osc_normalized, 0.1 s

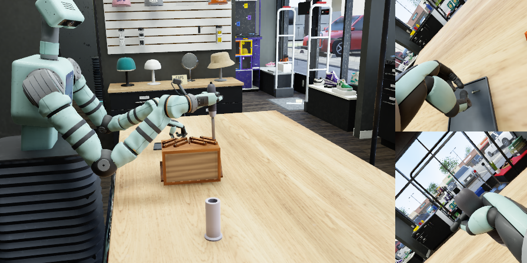R 649 -156 301, 54 84 4, 84 -54 -1, 0, tips 11 48 97, 17 24 96, 5 35 64. L 543 180 28, 6 0 -100, -93 -35 -6, 0, tips 14 -30 90, 15 -49 92, 5 -36 62. Base. Camera 355 -1507 543, 16 95 -27, 99 -17 -3

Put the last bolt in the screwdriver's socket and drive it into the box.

[0.000, 0.000, 0.000, 0.000, 0.000, 0.000, 1.00, 0.000, 0.000, 0.000, 0.000, 0.000, 0.000, 0.000, 0.000, 0.000, 0.003, -0.001, -0.006, -0.005, -0.024, -0.104, 1.00, 0.000, 0.000, 0.000, 0.000, 0.000, 0.000, 0.000, 0.000, 0.000, 0.000, 0.000, 0.000]
